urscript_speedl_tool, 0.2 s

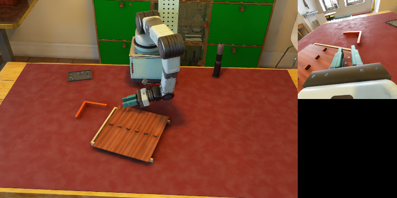R -130 1059 1239, -97 24 -11, -11 0 99, 26. Camera 1129, 0 64 77, 100 1 0

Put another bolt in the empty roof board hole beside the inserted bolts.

speedl(in_tool([0.070, 0.120, 0.130, -0.91, -0.34, 0.26]), a=5)
rq_move(184)
